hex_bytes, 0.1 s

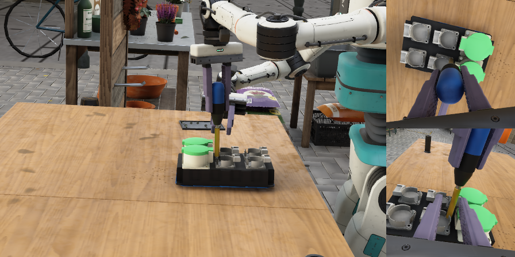R 104 477 1687, -8 29 -95, -100 -4 7, 30. L 88 408 1649, 8 100 -5, -93 6 -36, 36. Base. Camera 1363, 2 27 96, 100 -6 0

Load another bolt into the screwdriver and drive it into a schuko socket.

800800800800800800C358028057FB800800800CB7800800800
